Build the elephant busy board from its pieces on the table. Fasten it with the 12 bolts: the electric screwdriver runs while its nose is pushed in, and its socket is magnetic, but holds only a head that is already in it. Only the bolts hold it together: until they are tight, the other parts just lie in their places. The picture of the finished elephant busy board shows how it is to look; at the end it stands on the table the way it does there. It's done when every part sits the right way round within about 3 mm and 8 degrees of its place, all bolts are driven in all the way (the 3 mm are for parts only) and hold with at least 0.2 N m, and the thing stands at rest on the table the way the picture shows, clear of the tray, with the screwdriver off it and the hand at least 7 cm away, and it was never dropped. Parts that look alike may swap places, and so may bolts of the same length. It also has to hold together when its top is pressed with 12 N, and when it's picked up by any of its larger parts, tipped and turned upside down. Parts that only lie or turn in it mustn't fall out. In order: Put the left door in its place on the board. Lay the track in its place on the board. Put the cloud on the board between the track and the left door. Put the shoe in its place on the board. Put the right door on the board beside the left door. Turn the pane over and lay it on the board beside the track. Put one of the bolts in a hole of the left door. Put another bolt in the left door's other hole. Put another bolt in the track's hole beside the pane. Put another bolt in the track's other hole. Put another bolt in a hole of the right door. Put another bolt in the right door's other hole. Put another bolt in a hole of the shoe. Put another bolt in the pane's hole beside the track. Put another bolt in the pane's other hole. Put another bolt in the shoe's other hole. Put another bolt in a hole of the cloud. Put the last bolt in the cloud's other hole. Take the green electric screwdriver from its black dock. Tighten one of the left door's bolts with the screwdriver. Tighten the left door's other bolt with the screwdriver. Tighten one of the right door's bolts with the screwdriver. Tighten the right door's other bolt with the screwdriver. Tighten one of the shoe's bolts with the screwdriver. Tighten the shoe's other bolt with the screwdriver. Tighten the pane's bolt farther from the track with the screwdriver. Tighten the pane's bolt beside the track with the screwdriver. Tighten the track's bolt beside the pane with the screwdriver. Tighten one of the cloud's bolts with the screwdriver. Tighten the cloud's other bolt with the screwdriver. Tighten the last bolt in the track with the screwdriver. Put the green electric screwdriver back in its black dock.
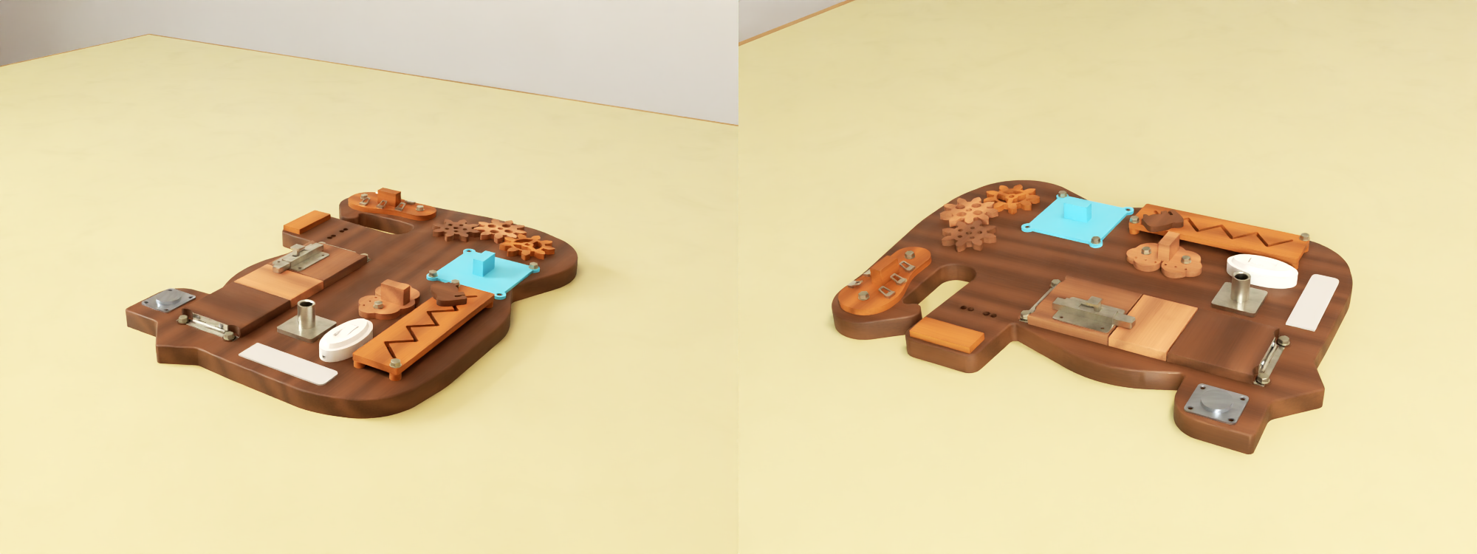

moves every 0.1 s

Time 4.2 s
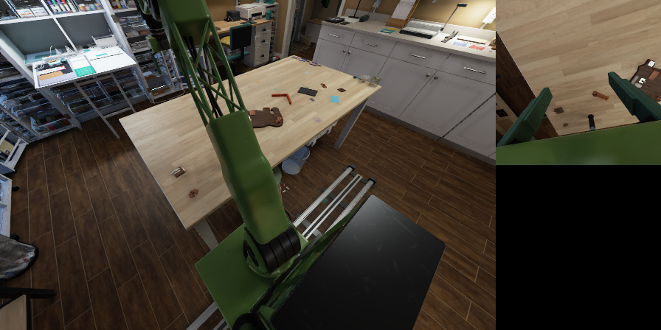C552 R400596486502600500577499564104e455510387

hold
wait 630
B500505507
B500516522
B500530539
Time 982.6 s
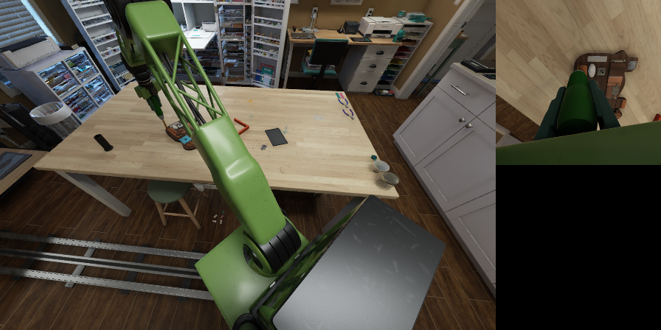C552 R372639463499600503547498588037e435518383

hold
hold
R499507500
hold
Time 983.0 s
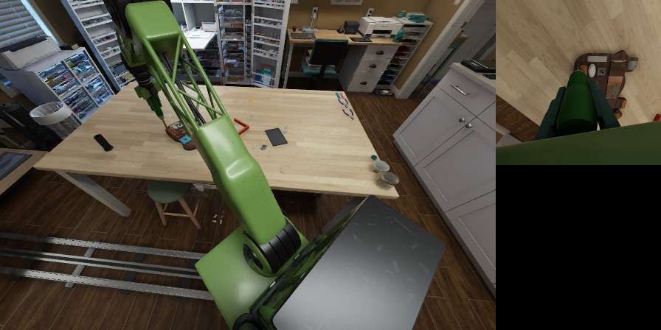C552 R372639463499600503547498588037e435518383

hold
hold
hold
R500507500
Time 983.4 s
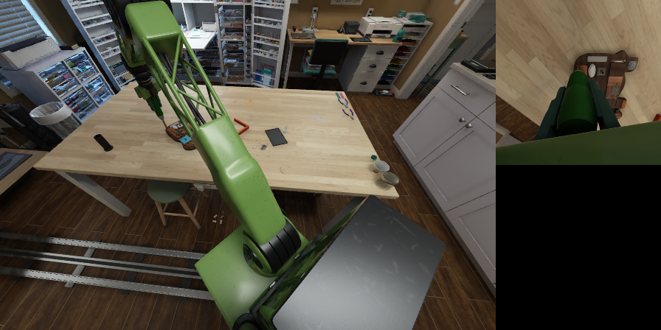C552 R372639463499600503547498588037e435518383

hold
hold
hold
R499507500
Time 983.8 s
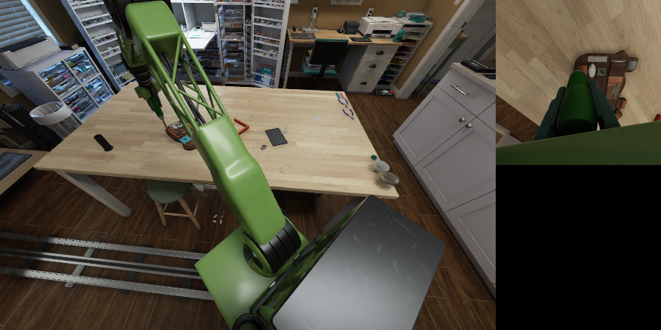C552 R372640463499600503547498588037e435518383

hold
hold
R500507500
hold
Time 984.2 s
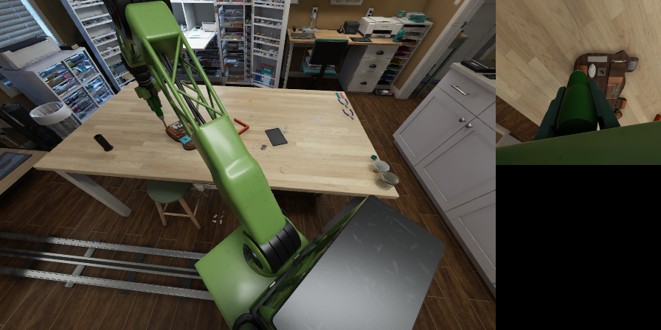C552 R372640463499600503547498588037e435518383

hold
R499507500
hold
hold
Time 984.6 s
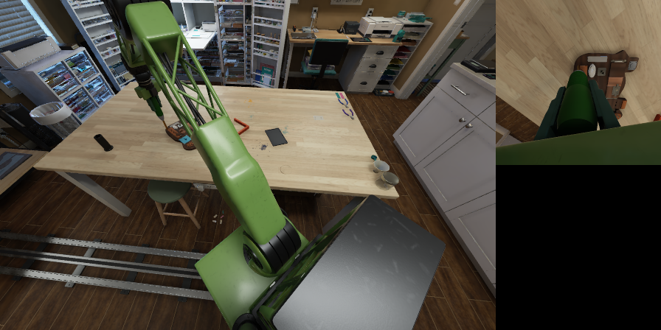C552 R372640463499600503547498588037e435519383

R500507500
hold
hold
R499508500
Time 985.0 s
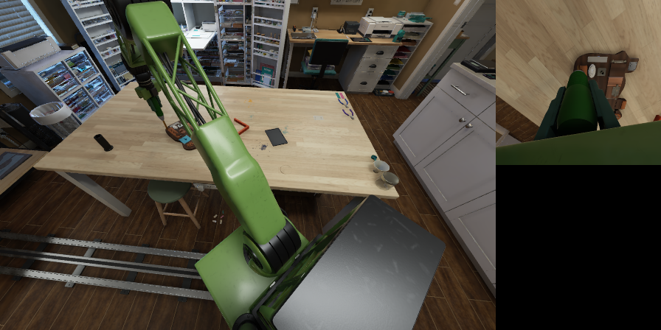C552 R372640463499600503547498588037e435519383

hold
hold
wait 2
R500507500
R500499500500498501500
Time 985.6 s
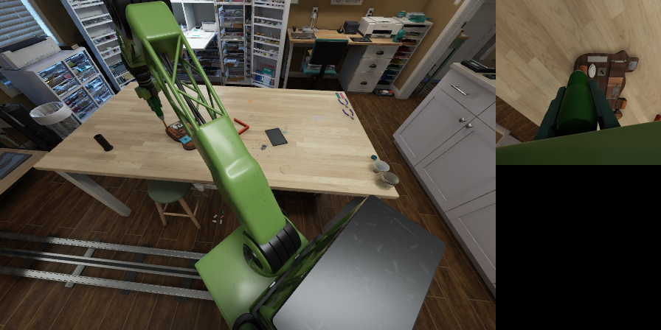C552 R372640463499600503547498588037e435519383

R499488499500495501500
R499482499500495501500
R500481499
R501487500
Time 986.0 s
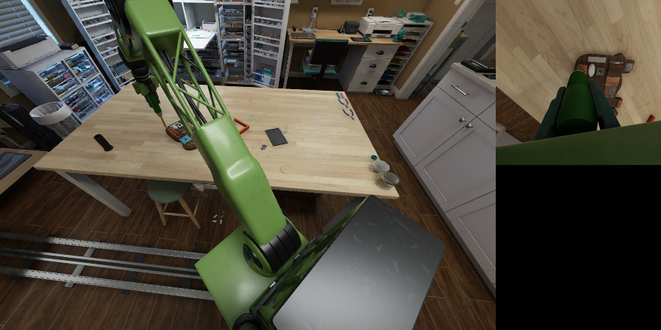C552 R372633463498600503543498590037e437516381

hold
hold
hold
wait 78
R494497498
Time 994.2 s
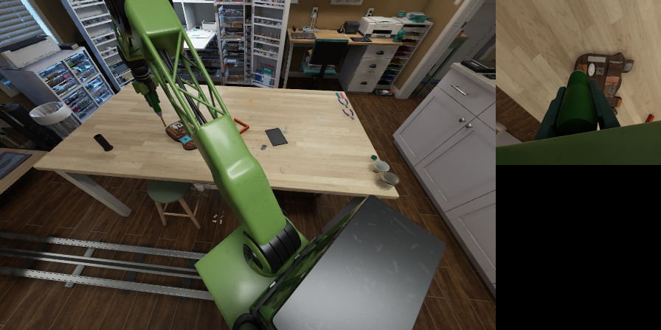C552 R371633463498600503543498590037e437516381

R482494492
R469491485
R459488480500500499500
R455487478
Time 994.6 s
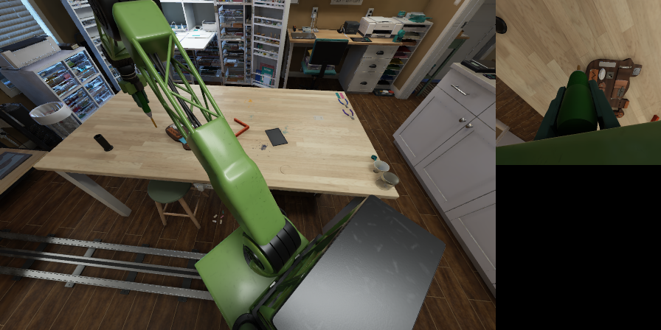C552 R357629456499600503543498590037e431517377

R453487477
R453486477500500501500
R453486477
R453487478
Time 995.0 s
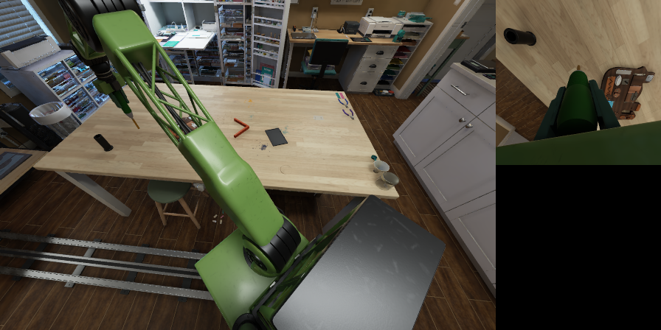C552 R337624447499600502543498590037e420521372

R453487478
R453486477
R453486477
R453487477
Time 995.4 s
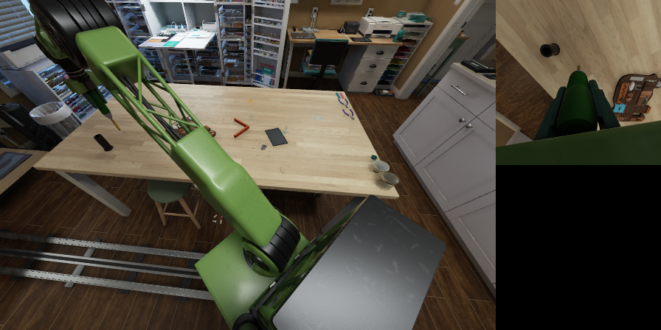C552 R317618437499600502543498590037e409528367

R454487478
R454487478
R456488479
R465494483
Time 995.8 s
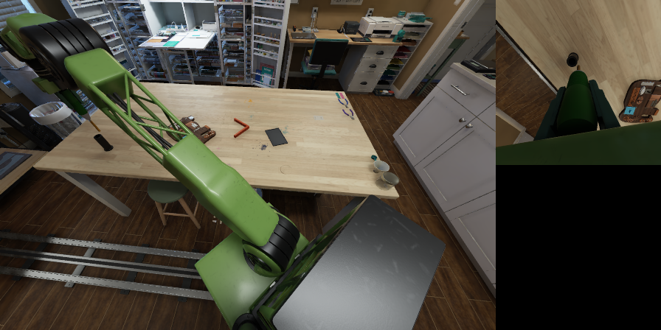C552 R300614429499600502543498590037e396538363

R480504491
R493507497
R499505500
hold
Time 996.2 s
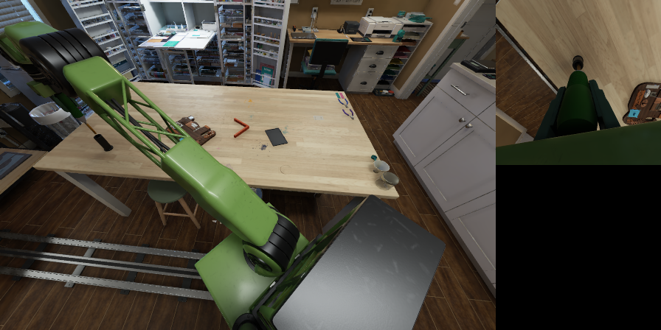C552 R294616427499600502543498590037e392543362

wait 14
R500499500
R500507500
R500517500
R500524500
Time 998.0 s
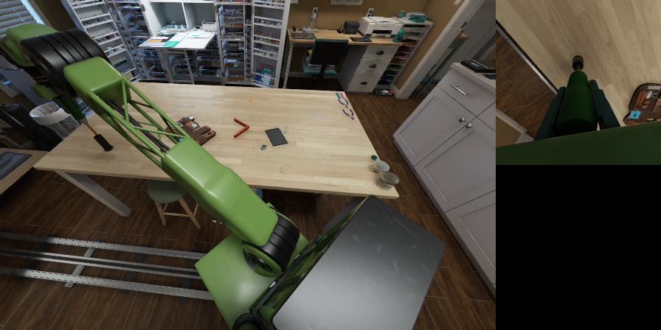C552 R294620427499600502543498590037e392543363

R499526499
R499528499
R500528499
R501527500
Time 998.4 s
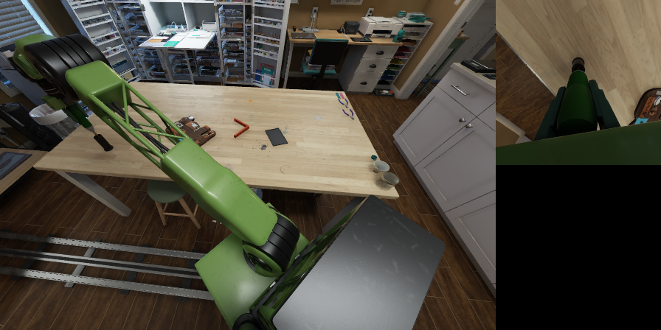C552 R294631427499600502543498590037e391546363

R500526499
R500522499
R500515499
R501506500
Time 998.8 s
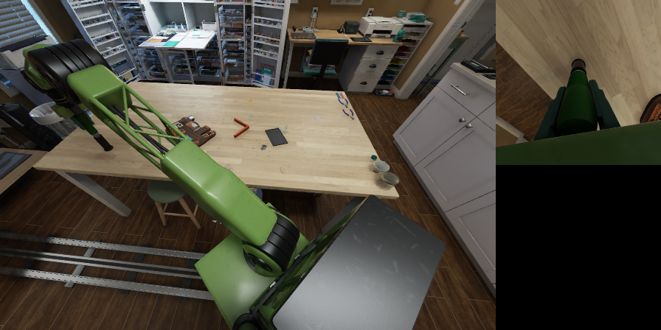C552 R294642426499600502543498590037e389549364

hold
hold
hold
R500500500500500500521
R500501500
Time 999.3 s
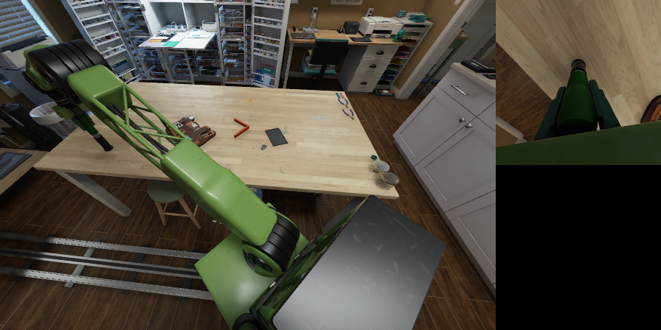C552 R294643427498600502543499590043e389549364

hold
hold
R500500500500500500509
R500492500
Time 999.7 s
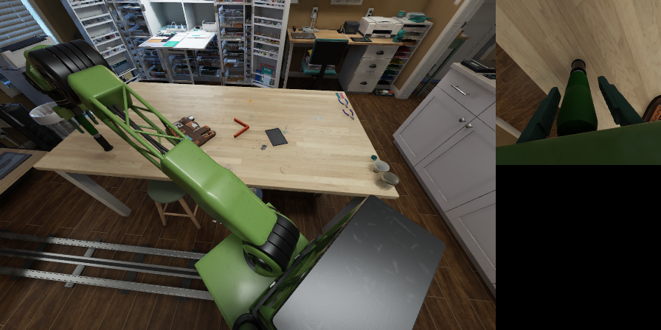C552 R294643427498600502543498590067e389549364

R499481500
R499469499
R499463499
R500461500
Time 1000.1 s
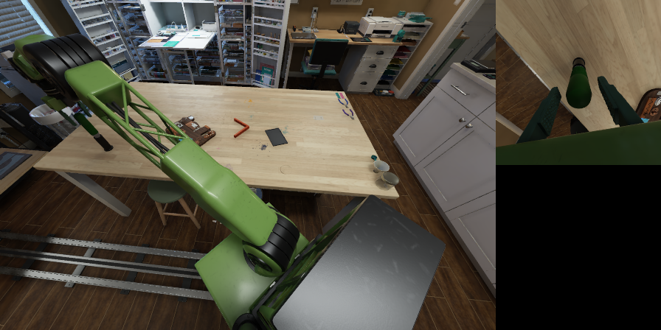C552 R294629426498600503543498590066e391546363

R500463500
R500469500
R500476499
R501486500
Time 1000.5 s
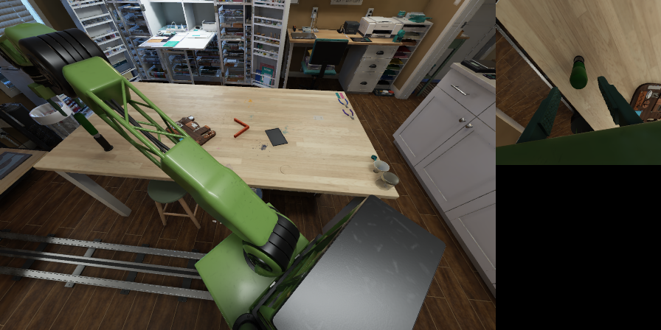C552 R294617426498600502543498590066e392543362

hold
hold
hold
hold
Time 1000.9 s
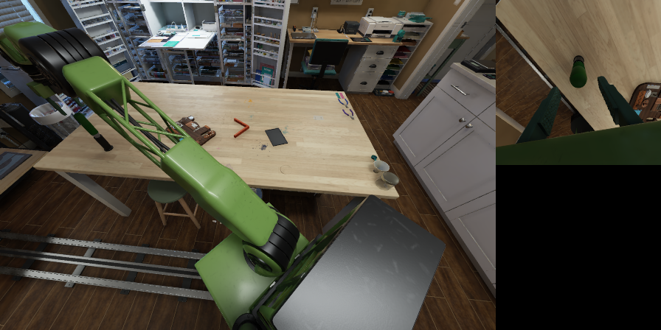C552 R294617426498600502543498590066e392543362

hold
hold
hold
hold
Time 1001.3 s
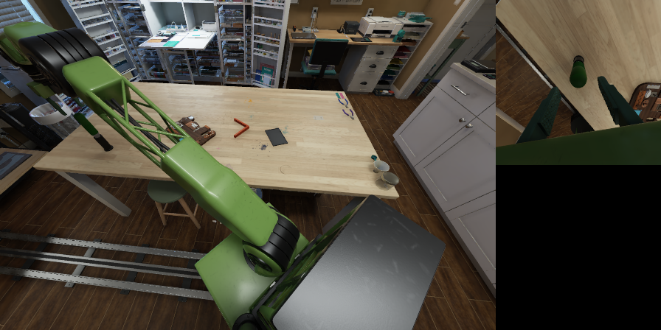C552 R294617426498600502543498590066e392543362

hold
hold
hold
hold
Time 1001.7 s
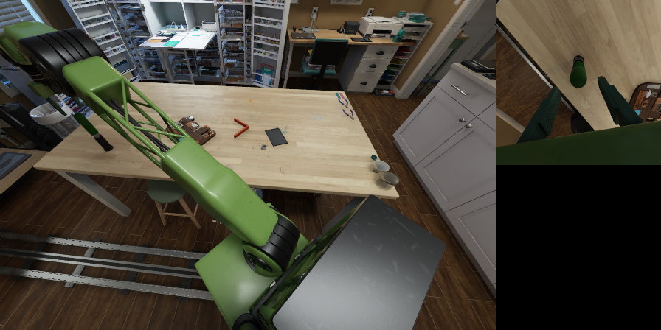C552 R294617426498600502543498590066e392543362

done
